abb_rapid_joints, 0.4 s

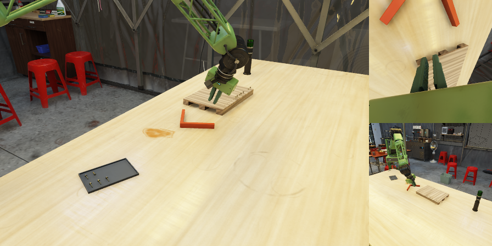R joints -13 63 72 31 53 -54, 992 323 69, -15 39 -91, -69 61 38, 12. Torso joints 688. Base. Camera 645 -668 506, 20 87 -45, 97 -23 0
MoveAbsJ [-13.3,62.9,72.1,31.4,52.6,-54.4], vmax, fine, tool0;
g_MoveTo 12.0;
Set_torso [688.3];
Set_base [0.0,0.0,0.0];

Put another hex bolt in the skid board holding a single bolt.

MoveAbsJ [-10.0,59.1,84.5,35.7,53.0,-46.2], vmax, fine, tool0;
Set_base [0.1,0.1,0.0];
